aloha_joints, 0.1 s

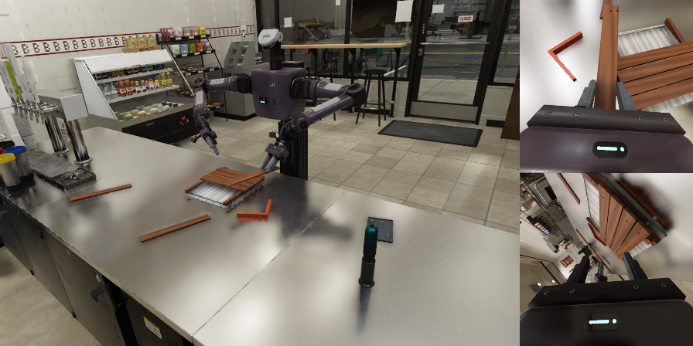R joints 88 71 -116 116 -7 12 7, 498 -108 148, 40 80 -46, -60 -15 -78, 61. L joints 99 81 -121 124 -25 -24 -81, 518 256 125, 68 -21 -70, -30 -96 0, 36. Torso joints 679. Base. Camera 1618 1134 751, -70 -58 -42, -62 78 -6
[1.730, 1.415, -2.108, 2.170, -0.442, -0.424, -1.411, 0.33, 1.532, 1.237, -2.022, 2.026, -0.115, 0.215, 0.121, 0.56, 0.679, 0.000, 0.000, 0.000]

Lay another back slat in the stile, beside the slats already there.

[1.730, 1.415, -2.108, 2.171, -0.442, -0.425, -1.411, 0.24, 1.533, 1.238, -2.022, 2.027, -0.116, 0.214, 0.122, 0.56, 0.679, 0.000, 0.004, 0.116]
